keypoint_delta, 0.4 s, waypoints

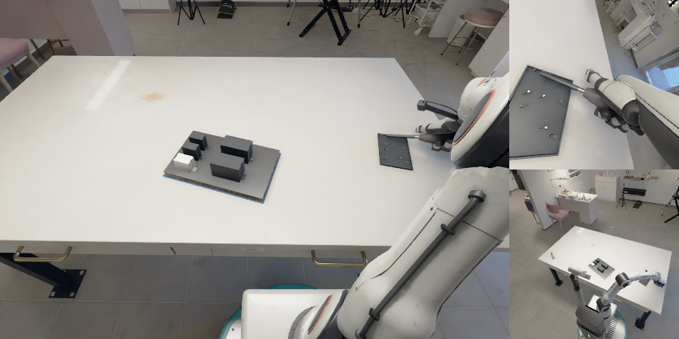R 576 597 538, -2 98 -20, 61 17 77, 0, tips 93 135 113, 31 46 99, 8 46 82, -16 48 80, -41 58 65. Base. Head 0 50. Camera 592, 0 77 64, 100 0 0

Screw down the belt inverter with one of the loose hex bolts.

R496507505499499502499499502t498500501i500501495m500503499r500502497l500500500
